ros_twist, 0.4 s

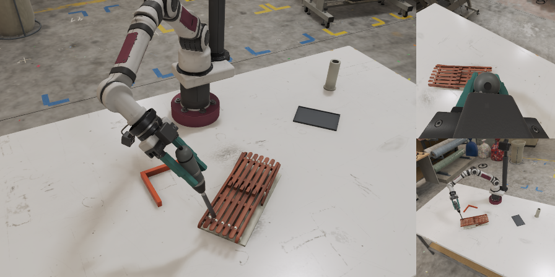R 477 -219 210, 48 51 -71, 60 -78 -15, 35. Camera 1057 -483 827, -69 35 -63, 45 89 0

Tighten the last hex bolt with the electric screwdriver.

twist: {linear: {x: 0.015, y: 0.081, z: 0.036}, angular: {x: -0.50, y: 0.22, z: 0.00}}
gripper: {position: 0.025}
